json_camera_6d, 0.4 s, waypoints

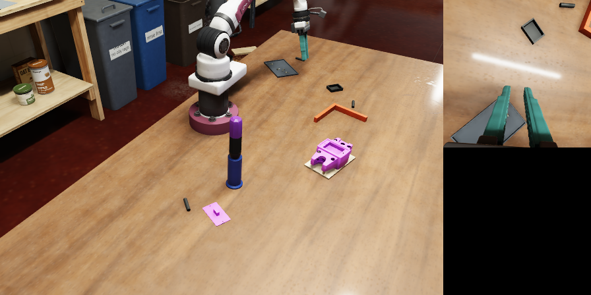R 334 -366 1591, 17 91 37, -42 41 -81, 22. Camera 1528, 0 -79 -61
{"arm": {"position": [0.334, -0.366, 1.591], "rotation": [0.891, 0.015, -0.453, -0.420, 0.405, -0.812], "gripper": 0.022}}

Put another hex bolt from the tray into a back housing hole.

{"arm": {"position": [0.243, -0.407, 1.687], "rotation": [1.000, -0.012, -0.027, -0.015, 0.586, -0.810], "gripper": 0.022}}
